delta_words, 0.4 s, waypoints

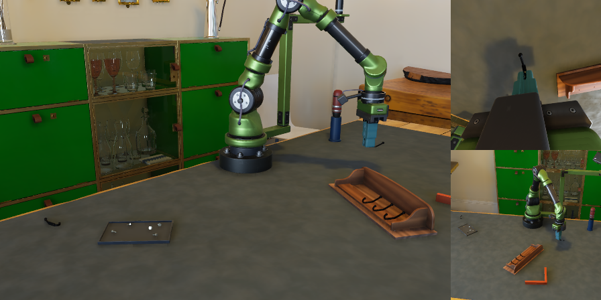R 426 349 1236, 1 100 0, 15 0 -99, 4. Camera 443, 0 29 96, 100 0 0

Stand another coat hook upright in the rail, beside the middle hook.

R left 63 up 10 near 141 ccw 4 close 4
